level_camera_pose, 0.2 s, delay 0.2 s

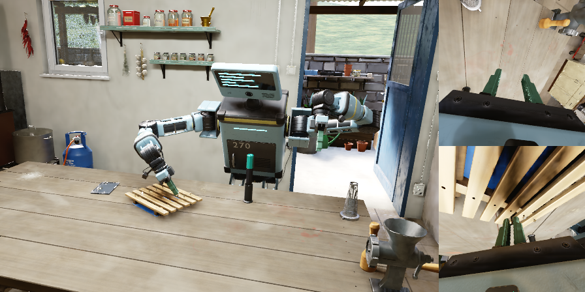R -183 615 1451, 53 85 1, -5 2 100, 8. L 422 363 1358, -10 91 -41, -22 -42 -88, 44. Base. Camera 691, 1 26 97, 100 -3 0
R454654613553585501495502600008 L605591590490591459478458412044 B500500500

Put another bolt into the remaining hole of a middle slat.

R454656613553585501495502600000
